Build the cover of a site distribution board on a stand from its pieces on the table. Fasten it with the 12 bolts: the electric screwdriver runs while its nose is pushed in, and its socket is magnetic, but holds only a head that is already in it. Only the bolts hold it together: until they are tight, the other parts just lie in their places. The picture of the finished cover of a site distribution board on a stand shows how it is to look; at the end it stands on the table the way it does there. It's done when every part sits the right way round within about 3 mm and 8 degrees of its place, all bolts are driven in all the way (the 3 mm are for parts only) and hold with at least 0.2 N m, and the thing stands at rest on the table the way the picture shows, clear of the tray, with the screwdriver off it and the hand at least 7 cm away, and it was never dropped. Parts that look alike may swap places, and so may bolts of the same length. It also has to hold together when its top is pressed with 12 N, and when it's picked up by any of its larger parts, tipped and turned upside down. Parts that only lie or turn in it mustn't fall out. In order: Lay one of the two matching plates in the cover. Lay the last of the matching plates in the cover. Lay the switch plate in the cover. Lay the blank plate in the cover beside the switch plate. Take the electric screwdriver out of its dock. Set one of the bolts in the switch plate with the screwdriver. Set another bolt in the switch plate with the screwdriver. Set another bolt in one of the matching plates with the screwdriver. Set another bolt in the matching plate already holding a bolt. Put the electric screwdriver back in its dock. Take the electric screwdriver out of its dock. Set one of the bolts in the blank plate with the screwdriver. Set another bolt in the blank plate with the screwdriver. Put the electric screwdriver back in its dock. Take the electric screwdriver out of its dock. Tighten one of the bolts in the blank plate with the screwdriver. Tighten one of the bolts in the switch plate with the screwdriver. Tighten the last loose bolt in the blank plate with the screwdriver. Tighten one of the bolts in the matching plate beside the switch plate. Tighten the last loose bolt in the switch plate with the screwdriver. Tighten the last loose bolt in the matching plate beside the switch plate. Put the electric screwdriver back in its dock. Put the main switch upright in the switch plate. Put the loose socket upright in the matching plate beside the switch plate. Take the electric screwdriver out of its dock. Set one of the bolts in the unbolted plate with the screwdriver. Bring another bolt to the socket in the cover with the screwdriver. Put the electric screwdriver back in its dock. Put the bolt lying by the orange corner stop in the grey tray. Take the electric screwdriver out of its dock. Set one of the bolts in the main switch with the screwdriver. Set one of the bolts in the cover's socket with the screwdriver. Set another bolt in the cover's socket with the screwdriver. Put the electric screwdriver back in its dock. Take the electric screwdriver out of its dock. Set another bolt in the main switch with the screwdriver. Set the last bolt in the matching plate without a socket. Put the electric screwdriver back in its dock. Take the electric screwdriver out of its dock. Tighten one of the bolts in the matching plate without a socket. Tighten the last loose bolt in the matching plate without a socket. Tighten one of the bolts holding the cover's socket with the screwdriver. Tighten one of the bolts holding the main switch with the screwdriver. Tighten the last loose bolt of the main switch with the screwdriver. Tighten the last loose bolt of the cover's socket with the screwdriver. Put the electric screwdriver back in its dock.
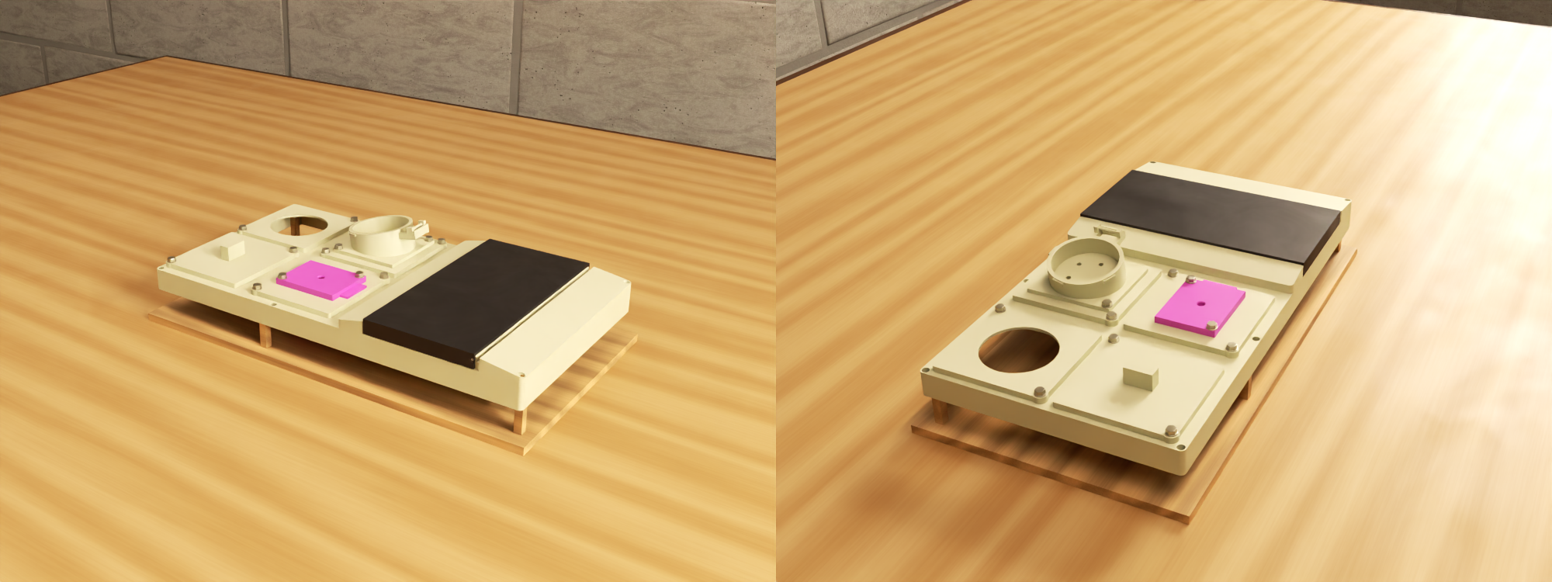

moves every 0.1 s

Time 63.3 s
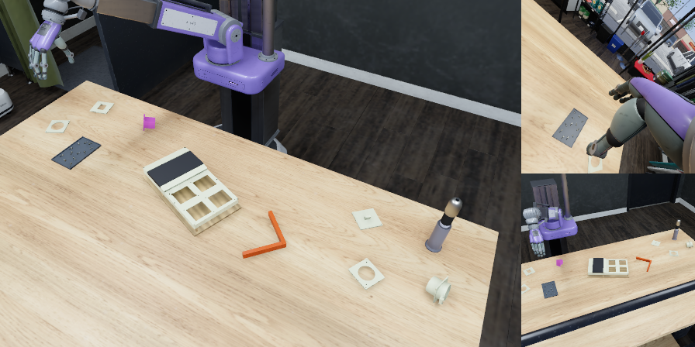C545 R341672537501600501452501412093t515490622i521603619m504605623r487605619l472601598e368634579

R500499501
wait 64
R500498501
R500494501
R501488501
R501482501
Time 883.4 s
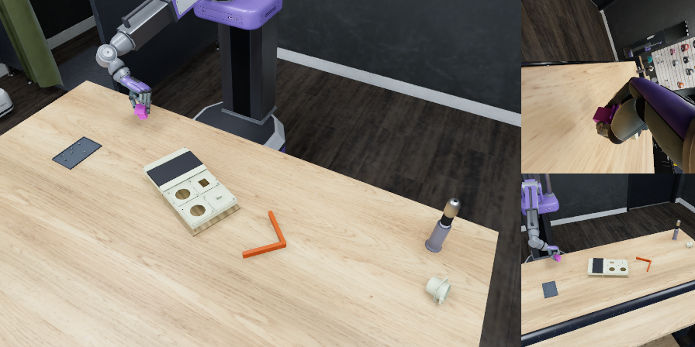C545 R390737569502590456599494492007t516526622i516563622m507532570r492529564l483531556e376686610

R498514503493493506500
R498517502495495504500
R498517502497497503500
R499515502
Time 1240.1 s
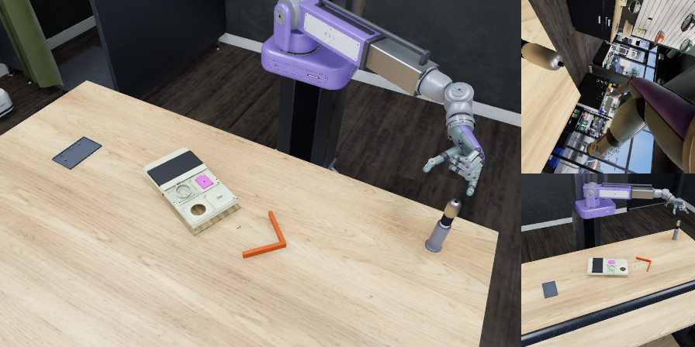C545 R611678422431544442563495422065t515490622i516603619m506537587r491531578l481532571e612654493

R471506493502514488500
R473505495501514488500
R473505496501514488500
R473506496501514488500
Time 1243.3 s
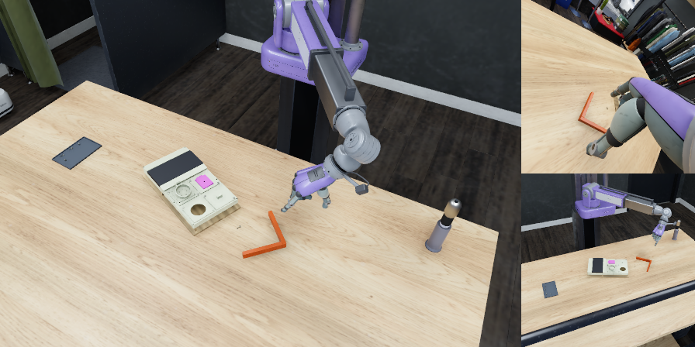C545 R528709427495600508401497485065t515490622i516603619m506537587r491531578l481532571e554659456

R478508510498518498500
R478508509498518498500
R478508509499519498500
R480507510499518498500
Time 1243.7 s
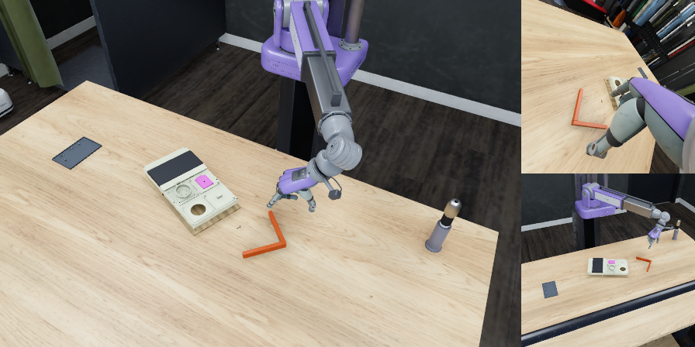C545 R519713430500600505401500512065t515490622i516603619m506537587r491531578l481532571e545662454

R480507511498518499500
R480507512498518499500
R479507512499519499500
R480508512500519500500t500501500i500499500
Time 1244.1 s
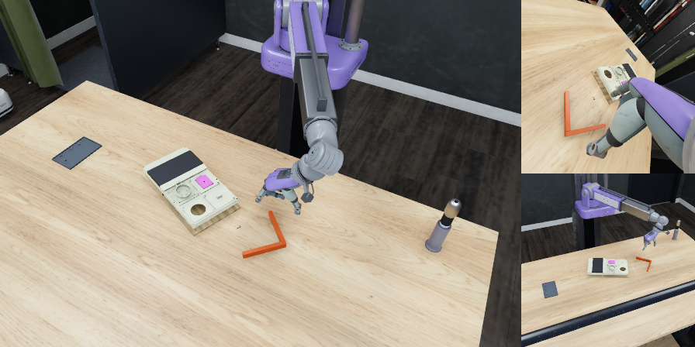C545 R510716435503600502408502539065t515490622i516603619m506537587r491531578l481532571e536664452

R480509512500518500500t500505500i500496501
R480509514499518500500t500506500i500495502
R480509515500519501500t500508500i500493502
R481509514500519501500t500509500i500492502
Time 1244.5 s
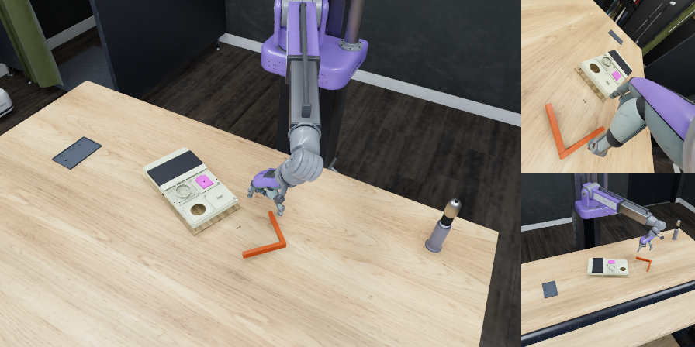C545 R502721440503600501422502563056t515497622i516598620m506537587r491531578l481532571e526668451

R480512512500517501500t500509498i499493502
R480517510501514501500t500511490i500492495
R481524509501511501500t500510487i500491490
R483529508500508501500t501509488i501490485
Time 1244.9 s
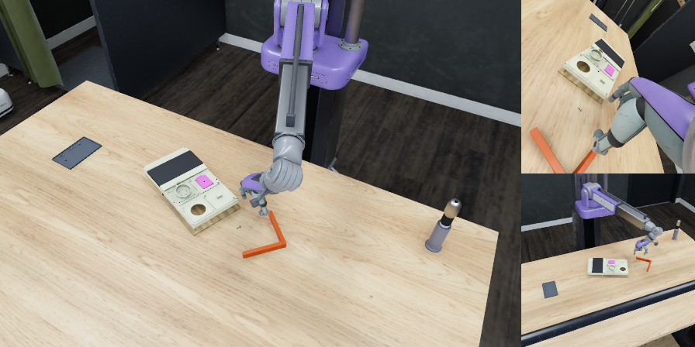C545 R494728444501600501438500578036t516511613i515586617m506537587r491531578l481532571e517675450

R485530506t501509492i501490488
R487527504500502500500t501509495i501490493
R491520503t501510496i501490497
R494513502t501510498i501491499
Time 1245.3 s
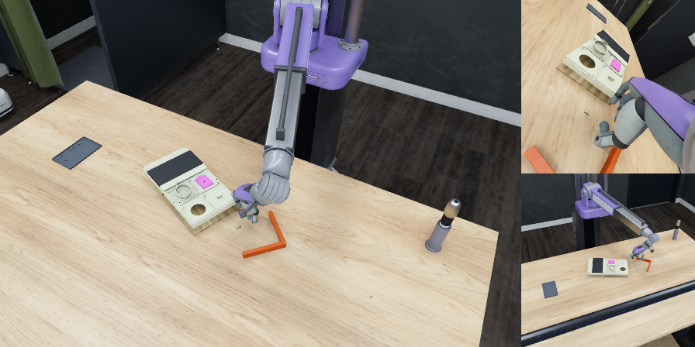C545 R489740446501600501441500581018t517522605i517574606m506537587r491531578l481532571e511685450

R497506502t501509499i501495500
R498501502t500502500i501495500
Ri501495500
Rt500499500i500496499
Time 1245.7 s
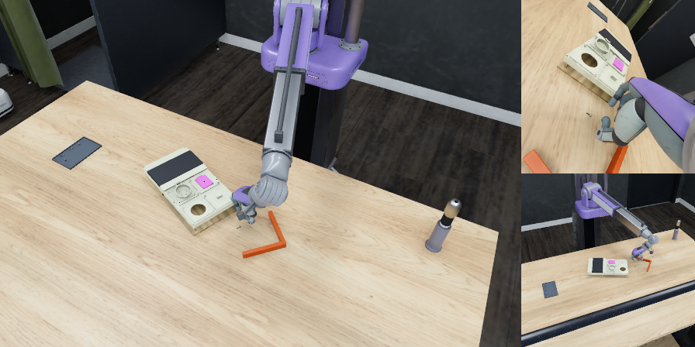C545 R488742446501600501441500581008t518528604i518566605m506537587r491531578l481532571e511687450

R500499501t500502500
Rt500500499i500498499
Rt500503498i501496498m500499498r500500498l501500498
Rt500505498i501493497m501498496r500499496l502499496
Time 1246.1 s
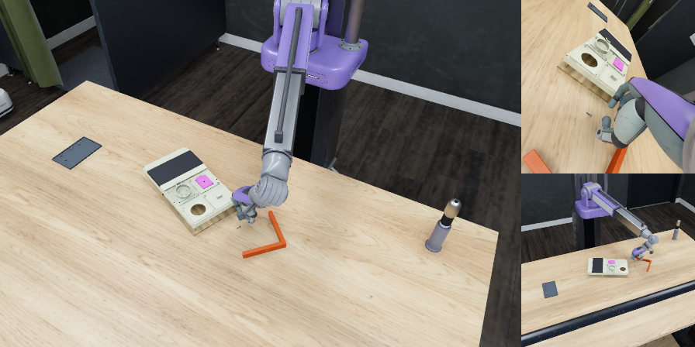C545 R488742446501600501441500581004t517530603i519562604m506536586r491531577l481532570e511687450

Rt501507498i501493497m501498496r500499496
Rt500500502i499503502m500501502r500500501l501501502
Rt500498502l500501502
Rl500501502
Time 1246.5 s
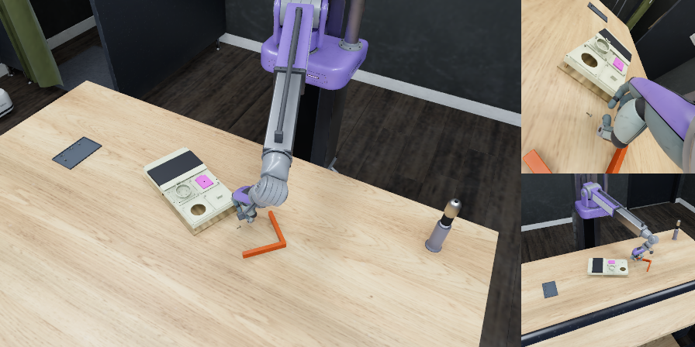C545 R488742446501600501441500581002t518532604i518563605m506536587r491531578l482532569e511687450

Rl500501501
hold
hold
Rl501500501
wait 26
R499502501
R497506500500501500500
R495511499500503500500
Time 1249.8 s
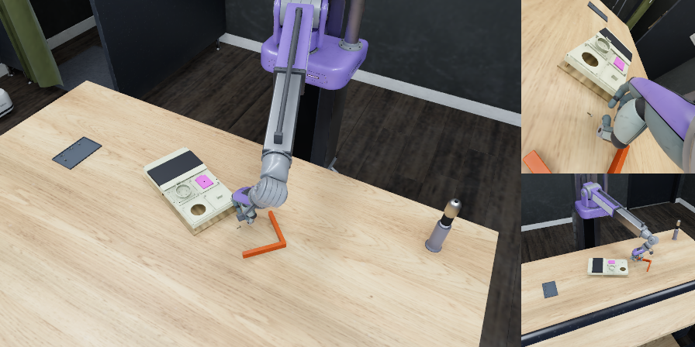C545 R487743446501600501442499581003t518532604i518563605m506537587r491531578l482532570e510688450

R494516499500503500500
R494518499500503500500
R495518499500503500500
R496514499
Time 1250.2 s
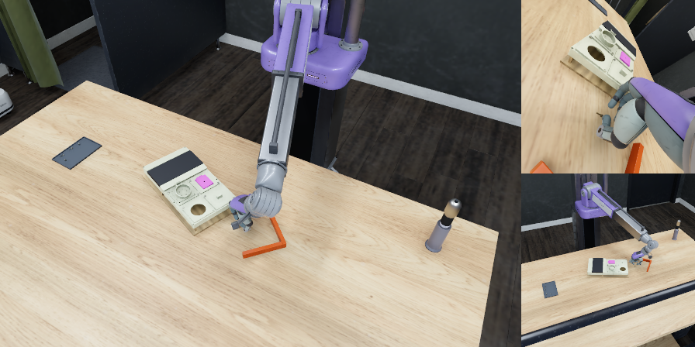C545 R485751445501600502445499584003t518532604i518563605m506537587r491531578l482532570e507695447

R498510500499501500500
R499507501
R500504502
hold
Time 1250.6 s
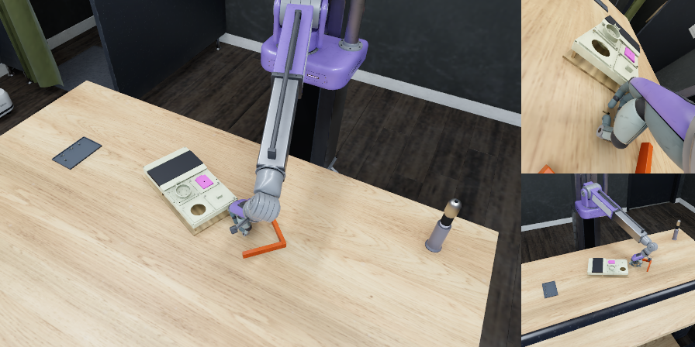C545 R485755445501600501446499584003t518532604i518563605m506537587r491531578l482532570e507698447

hold
R499499501
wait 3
R500500501
R500501501
R500501502
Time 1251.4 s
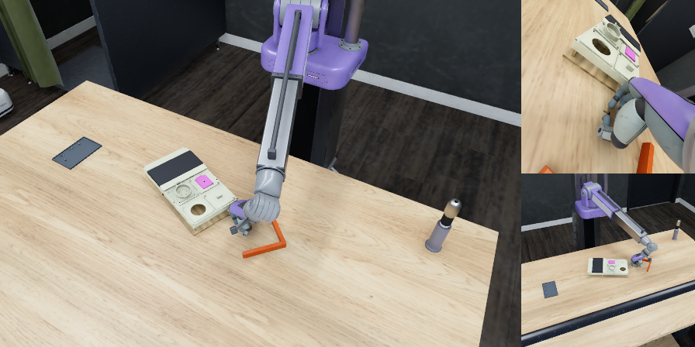C545 R485756445501600501446500584003t518532604i518563605m506537587r491531578l482532570e507699447

R500501502
hold
R499501501
R499499501i500501500
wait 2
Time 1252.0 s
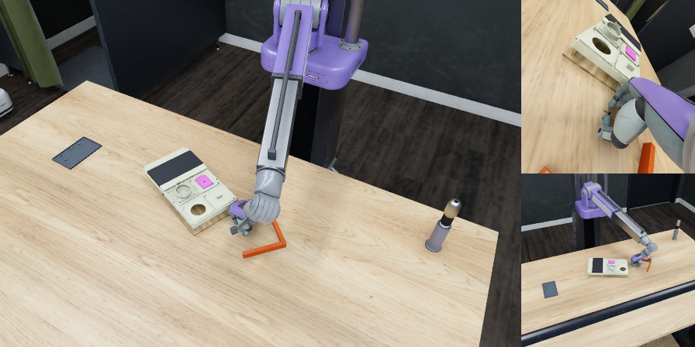C545 R485756445501600501446500584003t518532604i518564605m506537587r491531578l482532570e507699448

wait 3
Rt500503500i500497500
Rt500502499i500498499m500499499r500500499l501500500
R500500501t500503499i500497499m500498496r500499496l501499497
Rt500503499i500497499m500498496l501499496
R500500501m500498496r500499496l502499496
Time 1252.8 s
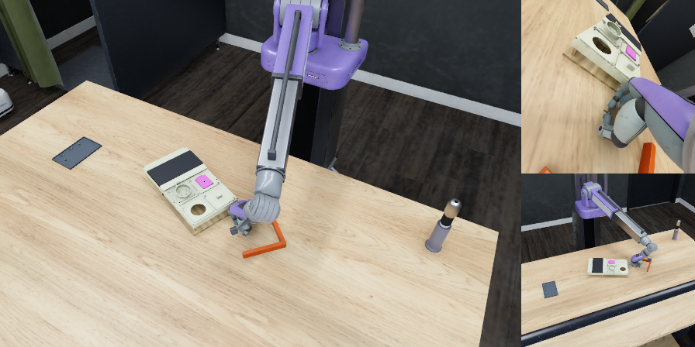C545 R485756445501600501446500584000t518536603i519560604m506535583r491530575l482531567e507700447

Rt500502499i500498499m500498496r500499496l502499496
R499500501t500502500m500499496r500499496l501500497
Rt500502500i500498500m500499496r500499496
Rt500502500m500500497r500499496l500501498
Ri500498500m500500497
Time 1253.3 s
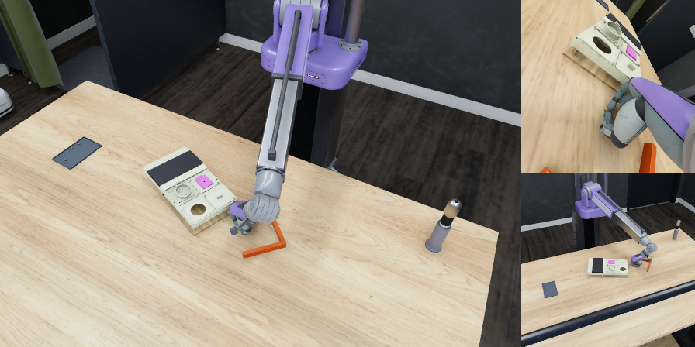C545 R484757445501600501446500584000t518538603i519558603m507533578r492529571l483531562e507700447

R500500501t500502500r500500497l501500499
Rt500502500i500498500m500500498
Ri500498500
Rt500502500r500501498
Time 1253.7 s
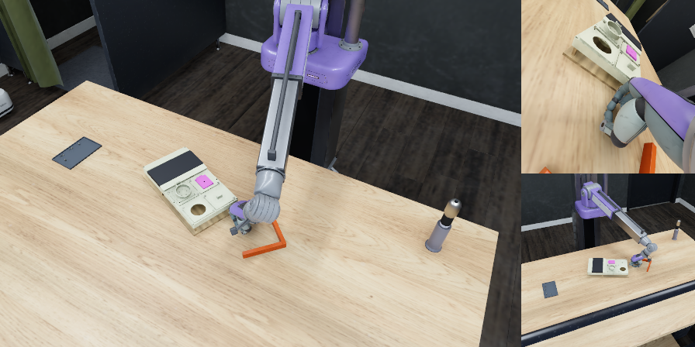C545 R484757445501600501446500584000t518540603i519556602m507533576r492529569l483531561e507700448

hold
Rt500502499i500499499
hold
hold
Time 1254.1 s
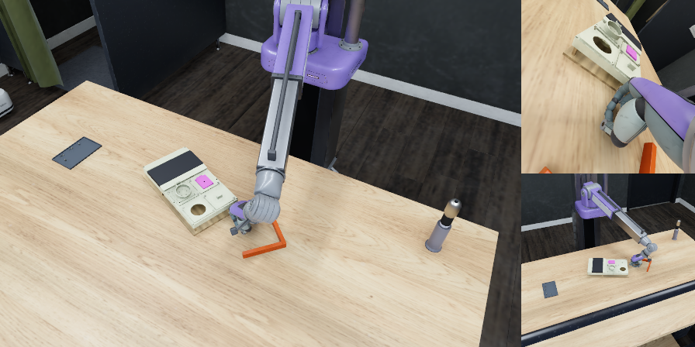C545 R485757445501600501446500584000t518542602i520555602m507533575r492530569l483531561e507700447

Rt500501500
Ri500499500
R499500501
hold
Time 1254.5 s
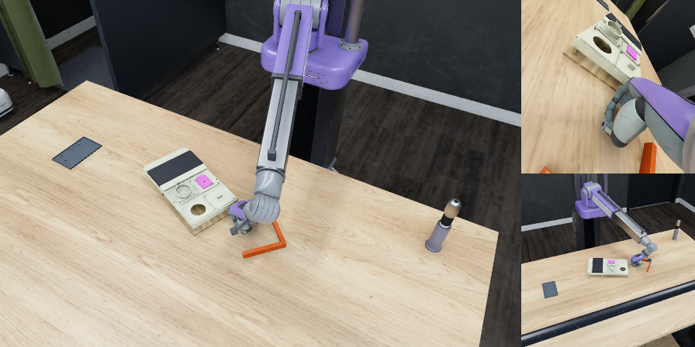C545 R484757445501600501446500584000t518542602i520555602m507533575r492530569l483531561e507700447

hold
hold
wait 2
R500499501
R500498501
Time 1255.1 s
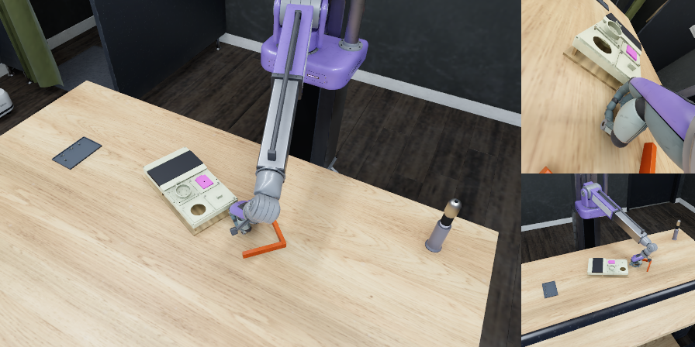C545 R485757445501600501446500584000t518542603i520555602m507533575r492530569l483531561e507700447

R500496501
R499495501t500502500
R499495501i500499500
R500496501
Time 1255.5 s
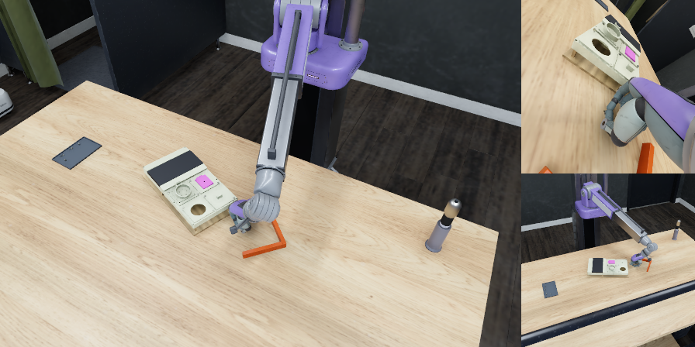C545 R484755445501600501446500584000t518543603i520554602m507533575r492530569l483531561e507699447

R500497501
R499500501t500501499i500498499
hold
hold
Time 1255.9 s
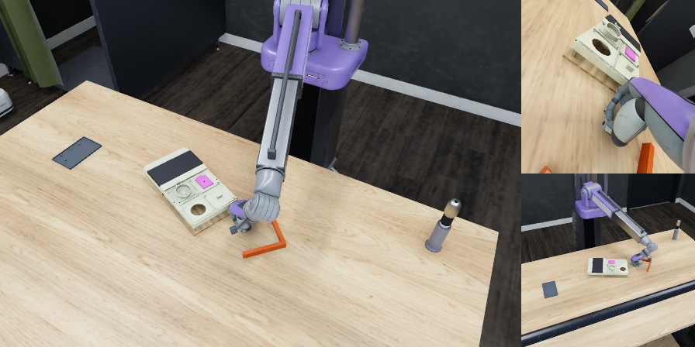C545 R484756445501600501446500584000t518543603i520554602m507533575r492530569l483531561e507699447

hold
hold
R500498501
hold
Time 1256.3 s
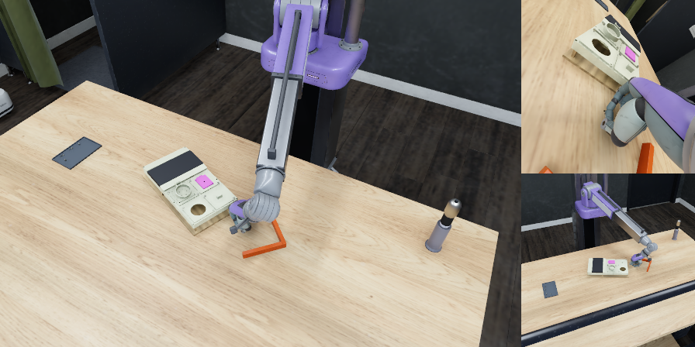C545 R484755445501600501446500584000t518543602i520554602m507533575r492530569l483531561e507699447

R500498502
R500497501
R500496501
hold
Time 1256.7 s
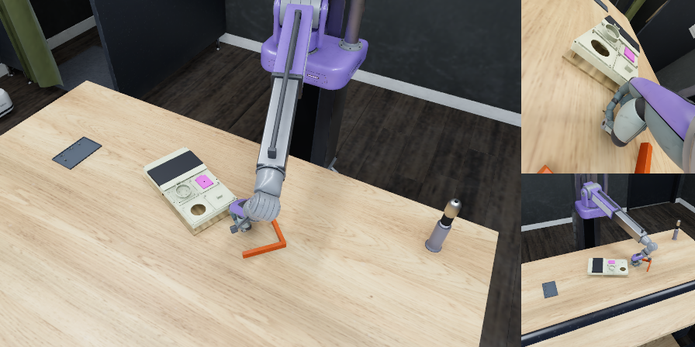C545 R485755445501600501446500584000t518543602i520554602m507533575r492530569l483531561e507698447

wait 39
R500498501m500500501r500500499l500500502
R500496501t500499500i500501500m500500505r499500503l500501504
R501491501t500495502i499504502m500502508l500501505
R502485502t500493502i499506502r500501503l500500503
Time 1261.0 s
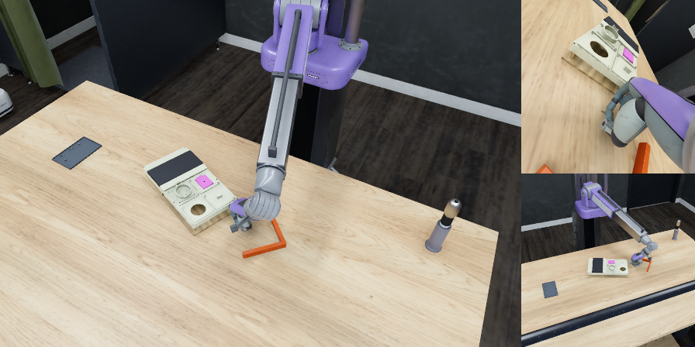C545 R485753445501600501446500584000t517541603i519555603m507533580r491530572l482531564e507697448

R504481502t500495501i499504501m500503505r500501503l500500502
R505479503t500495500i499505501m500501503r500501503l500501502
R505481503t500498500i500502500m500501503r500501503l500501502
R504487502t500495502i499504501r500501503l500501502
